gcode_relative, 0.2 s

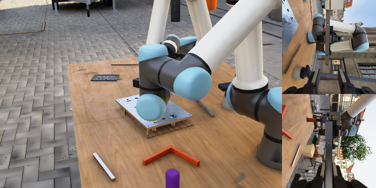R 366 72 1019, 47 88 -5, 0 6 100, 10. L 378 215 1024, -47 -88 -1, -1 -1 100, 34. Camera 708 1236 1393, -21 -90 -38, -97 24 -4

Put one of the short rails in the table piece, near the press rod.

T1 G91 G1 X4.3 Y-19.8 Z-11.3 A-8.6 B0.3 C0.5 S0.0
T2 G91 G1 X1.8 Y1.7 Z0.2
